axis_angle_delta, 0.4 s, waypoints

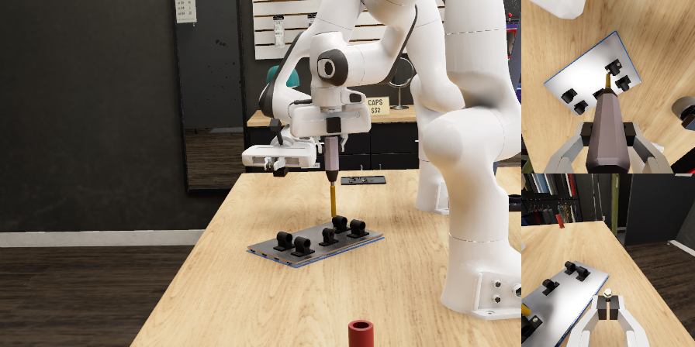R 518 -159 174, 24 95 -19, 97 -24 0, 3. L 355 -77 236, -1 0 -100, -97 -24 1, 33. Camera 285 1830 600, 13 -97 -22, -99 -12 -5

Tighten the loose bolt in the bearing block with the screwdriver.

right position: 0.0 0.0 0.0; gripper: 0.0
left position: -0.2 -0.2 -2.6; rotation: 0.06 -0.99 0.09 0.2; gripper: 2.3
